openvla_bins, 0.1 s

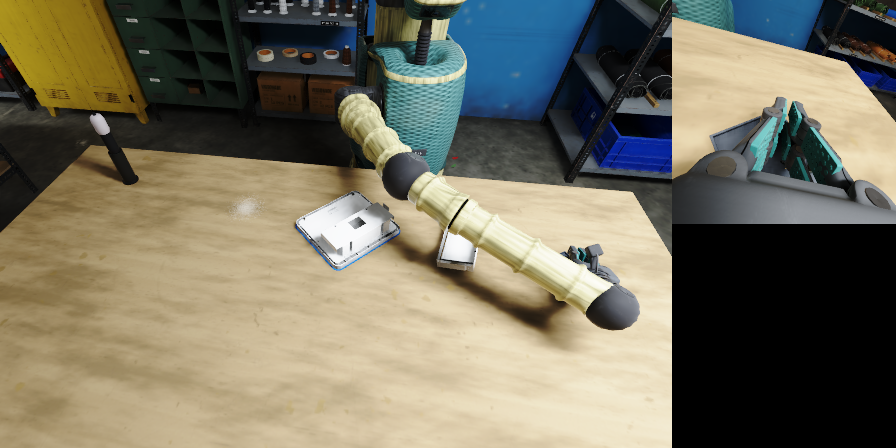R 589 84 897, 30 -31 90, 94 24 -23, 6. Base. Camera 750, -1 -68 -73

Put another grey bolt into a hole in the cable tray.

127 124 124 128 129 129 0 128 128 128
